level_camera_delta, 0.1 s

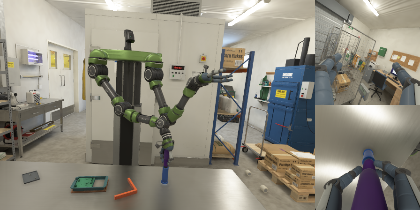R 89 528 1000, 0 100 0, -52 0 85, 25, tips 0 -20 145, 12 23 147, -12 22 146. L 366 -30 918, 79 -23 -57, -61 -25 -75, 118, tips 0 68 145, 12 -67 146, -12 -67 147. Base. Camera 1433, 1 17 99, 100 -6 0

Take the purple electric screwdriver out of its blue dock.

R500500500500500500501t500499500i500499500m500501500 L500500500500500500499t500500500i500501500m500501500 B500500500
